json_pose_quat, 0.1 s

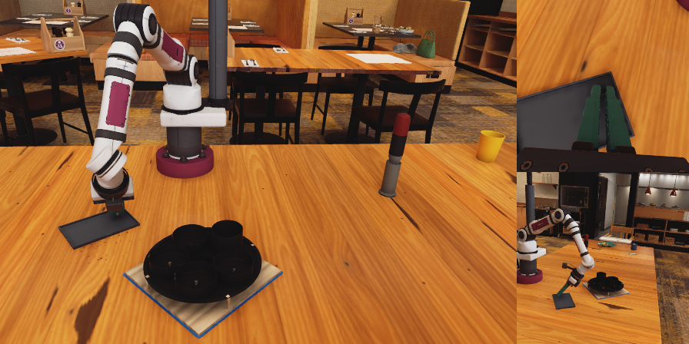R 278 -147 18, -60 -12 -79, -20 98 0, 6. Camera 1101 59 519, -89 13 -44, 13 99 4
{"arm": {"position": [0.278, -0.147, 0.018], "rotation": [0.321, 0.097, -0.942, 0.032], "gripper": 0.006}}

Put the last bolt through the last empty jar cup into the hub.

{"arm": {"position": [0.278, -0.147, 0.021], "rotation": [0.321, 0.098, -0.942, 0.032], "gripper": 0.000}}
